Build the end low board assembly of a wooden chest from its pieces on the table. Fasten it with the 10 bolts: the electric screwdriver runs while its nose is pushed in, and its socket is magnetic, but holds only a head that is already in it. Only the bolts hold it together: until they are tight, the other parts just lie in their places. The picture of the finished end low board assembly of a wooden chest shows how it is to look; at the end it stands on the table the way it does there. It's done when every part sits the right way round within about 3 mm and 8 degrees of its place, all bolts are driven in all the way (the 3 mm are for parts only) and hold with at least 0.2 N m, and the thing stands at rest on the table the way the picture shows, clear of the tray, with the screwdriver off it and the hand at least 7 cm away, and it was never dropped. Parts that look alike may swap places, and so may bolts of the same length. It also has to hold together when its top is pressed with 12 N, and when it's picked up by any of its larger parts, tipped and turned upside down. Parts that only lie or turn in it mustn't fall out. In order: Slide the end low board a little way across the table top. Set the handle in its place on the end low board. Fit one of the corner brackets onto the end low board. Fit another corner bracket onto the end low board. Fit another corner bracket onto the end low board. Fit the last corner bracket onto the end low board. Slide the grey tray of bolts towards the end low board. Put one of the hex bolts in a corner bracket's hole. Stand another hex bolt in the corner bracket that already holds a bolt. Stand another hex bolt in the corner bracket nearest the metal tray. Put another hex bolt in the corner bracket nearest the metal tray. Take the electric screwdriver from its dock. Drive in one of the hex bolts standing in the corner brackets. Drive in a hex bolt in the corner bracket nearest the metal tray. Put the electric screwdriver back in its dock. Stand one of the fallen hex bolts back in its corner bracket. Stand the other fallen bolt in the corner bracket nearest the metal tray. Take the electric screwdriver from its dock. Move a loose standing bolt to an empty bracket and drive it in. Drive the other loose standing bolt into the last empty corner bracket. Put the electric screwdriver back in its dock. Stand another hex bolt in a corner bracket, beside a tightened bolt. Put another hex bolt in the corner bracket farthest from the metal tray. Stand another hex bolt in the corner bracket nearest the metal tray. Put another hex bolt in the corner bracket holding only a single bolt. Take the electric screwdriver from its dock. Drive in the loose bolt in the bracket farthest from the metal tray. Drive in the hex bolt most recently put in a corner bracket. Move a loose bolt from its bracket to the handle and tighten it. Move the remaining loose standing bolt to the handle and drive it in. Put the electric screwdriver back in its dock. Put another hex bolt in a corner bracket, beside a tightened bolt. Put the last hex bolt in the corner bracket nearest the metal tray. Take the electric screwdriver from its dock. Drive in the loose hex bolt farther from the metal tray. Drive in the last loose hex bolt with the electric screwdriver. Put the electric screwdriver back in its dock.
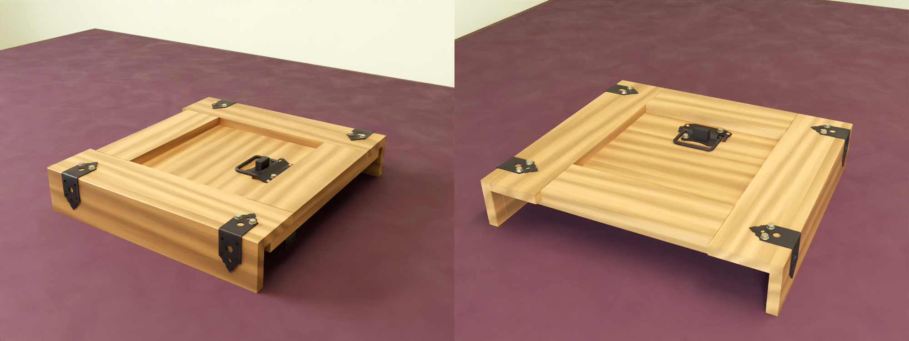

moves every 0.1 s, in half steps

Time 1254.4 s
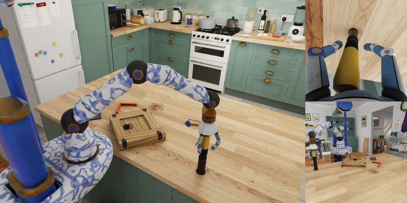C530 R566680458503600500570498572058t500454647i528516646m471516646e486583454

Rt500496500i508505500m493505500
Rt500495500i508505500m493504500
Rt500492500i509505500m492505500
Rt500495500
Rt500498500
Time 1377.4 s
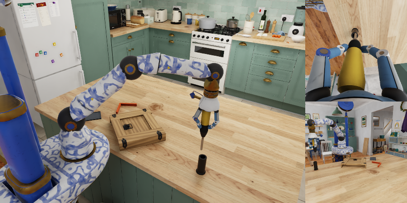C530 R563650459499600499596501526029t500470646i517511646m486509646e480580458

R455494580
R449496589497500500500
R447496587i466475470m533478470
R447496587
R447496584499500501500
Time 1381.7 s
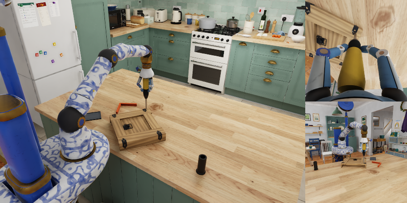C530 R495665579500600497596501526028t500470646i517510646m486509646e446589511

R497504503m531477472
R499504499
hold
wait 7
Ri467475471
R500498500
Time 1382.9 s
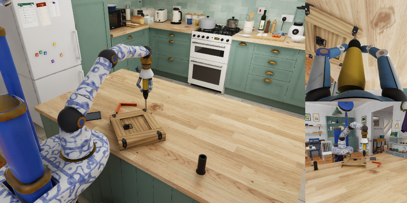C530 R494666579500600497596501526028t500470646i517510646m486509646e446589512

R500500500
R499502499
hold
R500496500t500533483
hold
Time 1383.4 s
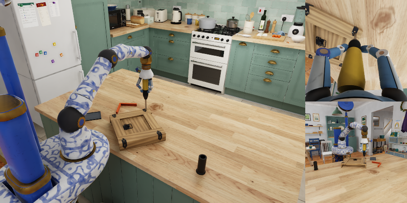C530 R494667579500600498596501526028t500470646i517510646m486509646e446589512

hold
hold
hold
hold
hold
R500498497
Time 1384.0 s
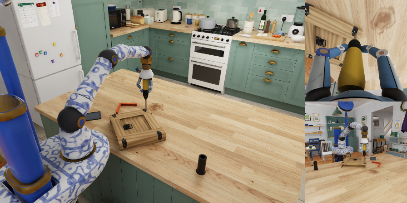C530 R494667579500600497596501526028t500470646i517510646m486509646e446589512

R500502497
R499504499m530477473
R500506500
hold
hold
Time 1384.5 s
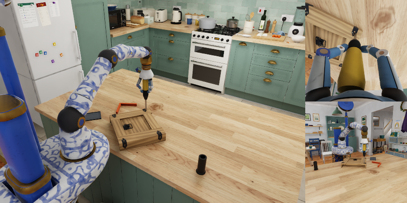C530 R494667579500600498596501526028t500470646i517510646m486509646e446589512

hold
R500504497
R500506497
R501504499
R501504501
hold
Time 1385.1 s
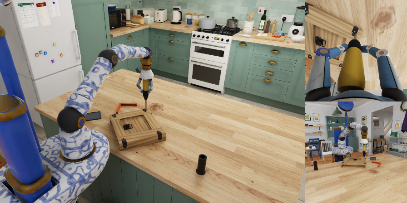C530 R494668579500600498596501526028t500470646i517510646m486508646e446589512

R499504501
hold
R499504501
R497504500
R499504499i468474471
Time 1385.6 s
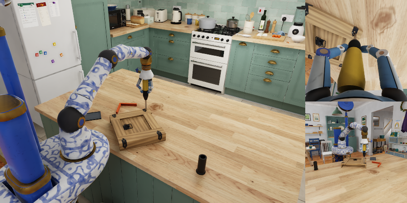C530 R494668579500600497596501526028t500470646i517510646m486508646e446589512

R500504497
hold
R500506500499500501500
hold
R500504500
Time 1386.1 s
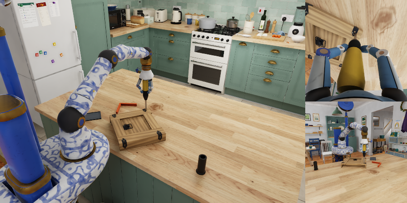C530 R494668579500600497596501526028t500470646i517510646m486509646e446590512

hold
hold
R500506500
hold
hold
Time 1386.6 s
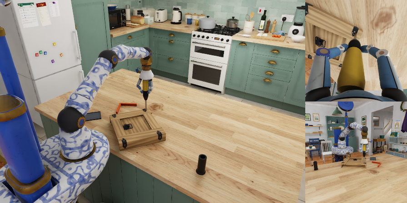C530 R494668579500600497596501526028t500470646i517510646m486508646e447590512

hold
Rm529477474
R499506499
Rt500533482
hold
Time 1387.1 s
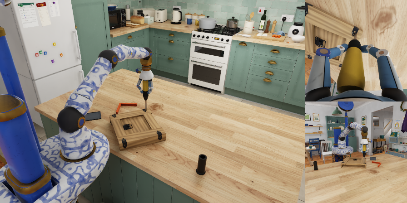C530 R494669579500600497596501526028t500470646i517510646m486508646e446590512

hold
hold
hold
R500506500
hold
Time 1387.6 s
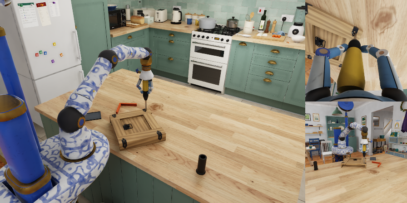C530 R494669579500600497596501526028t500470646i517510646m486508646e446590512

hold
R499504499
Ri463478471m524475476
Rm525475476
Re509498495
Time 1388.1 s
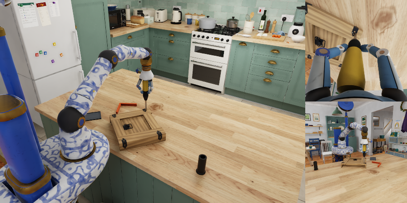C530 R494669579500600497596501527028t500469646i519509646m487509645e446590512

hold
R499498499
R497494500
R497492500
R497488500m526475475
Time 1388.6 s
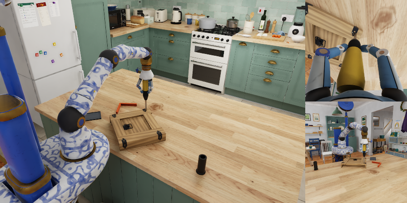C530 R494668579500600497596501526028t500469646i518509646m487508646e447589511

R499484499i466477471
R499480499
R500478497
R500480497
R496482496
